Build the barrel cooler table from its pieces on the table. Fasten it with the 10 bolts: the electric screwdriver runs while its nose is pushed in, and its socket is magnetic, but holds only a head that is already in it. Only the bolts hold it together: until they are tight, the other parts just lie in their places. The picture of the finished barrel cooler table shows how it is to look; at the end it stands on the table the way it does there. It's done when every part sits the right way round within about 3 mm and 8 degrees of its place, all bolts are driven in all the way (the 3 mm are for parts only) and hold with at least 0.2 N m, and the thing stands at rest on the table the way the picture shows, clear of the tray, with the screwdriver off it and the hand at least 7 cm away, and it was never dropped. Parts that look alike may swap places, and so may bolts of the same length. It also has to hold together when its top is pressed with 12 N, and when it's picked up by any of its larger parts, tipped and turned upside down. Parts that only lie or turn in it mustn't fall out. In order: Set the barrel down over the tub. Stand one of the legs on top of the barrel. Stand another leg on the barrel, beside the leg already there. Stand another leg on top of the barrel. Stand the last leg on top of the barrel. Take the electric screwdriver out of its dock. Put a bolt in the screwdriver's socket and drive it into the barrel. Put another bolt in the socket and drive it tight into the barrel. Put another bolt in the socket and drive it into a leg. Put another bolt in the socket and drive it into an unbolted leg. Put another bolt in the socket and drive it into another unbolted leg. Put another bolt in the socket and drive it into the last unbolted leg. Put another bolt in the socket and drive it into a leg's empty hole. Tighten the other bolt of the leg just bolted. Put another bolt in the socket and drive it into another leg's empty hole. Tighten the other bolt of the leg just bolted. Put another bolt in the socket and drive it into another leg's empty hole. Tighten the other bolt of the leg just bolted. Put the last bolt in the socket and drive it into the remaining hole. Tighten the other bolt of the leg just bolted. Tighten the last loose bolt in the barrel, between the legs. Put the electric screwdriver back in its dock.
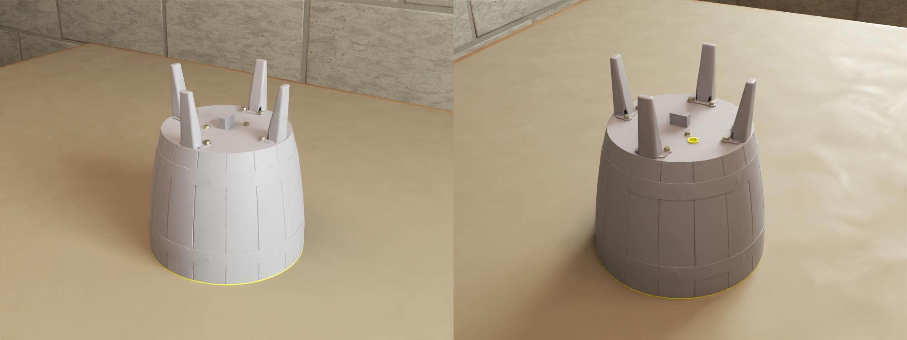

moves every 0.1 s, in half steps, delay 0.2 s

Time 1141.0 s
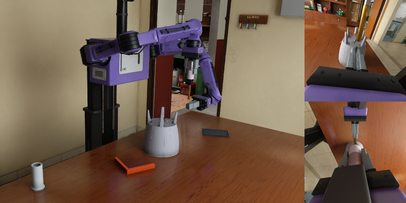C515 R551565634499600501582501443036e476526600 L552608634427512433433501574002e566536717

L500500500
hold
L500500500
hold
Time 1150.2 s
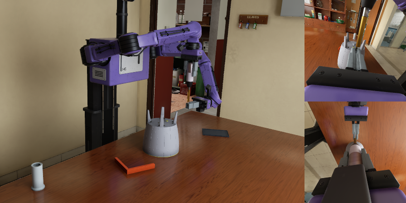C515 R551568634499600501582502443036e476528599 L551607633426501433433501574002e567542718

hold
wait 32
R497498497
R493502489
R491504488
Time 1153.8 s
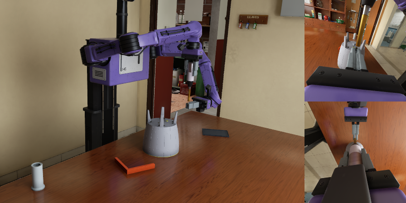C515 R551568635499600501582501443036e477527599 L551607633426501433433501574002e567542718

R494504491
R497502497
R500502500
R501502502
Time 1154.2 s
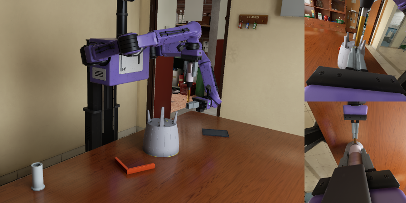C515 R550569633499600501582501443036e476528598 L551607633426502433433501574002e567542718

R499502502
R498502501
R498504501
R498504501
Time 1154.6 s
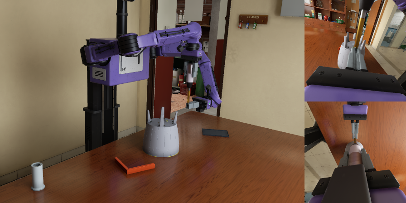C515 R550569633499600500582501443036e476528598 L551607633426501433433501574002e567542718

R498506501
R498510501
R498512499
R498512499
